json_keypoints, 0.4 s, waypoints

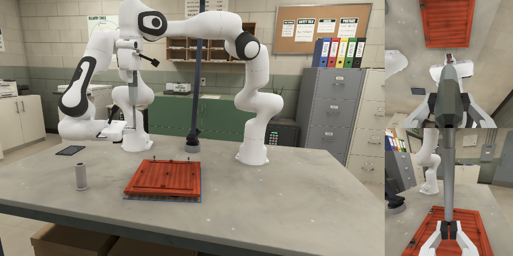R 454 -169 238, -34 94 0, 94 34 0, 3. L 451 -161 450, 0 0 -100, 98 18 0, 34. Camera 1290 263 494, -95 -20 -25, -21 98 3
{"right": {"points": [495.7, -281.2, 237.9, 443.7, -172.5, 237.7, 465.2, -164.6, 237.7]}, "left": {"points": [451.0, -161.1, 569.8, 477.8, -156.5, 449.9, 424.6, -166.1, 449.8]}}

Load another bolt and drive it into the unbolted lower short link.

{"right": {"points": [495.7, -280.2, 240.1, 442.5, -171.9, 240.1, 466.2, -163.2, 240.2]}, "left": {"points": [451.1, -160.9, 569.3, 461.3, -159.3, 449.3, 441.6, -162.8, 449.3]}}
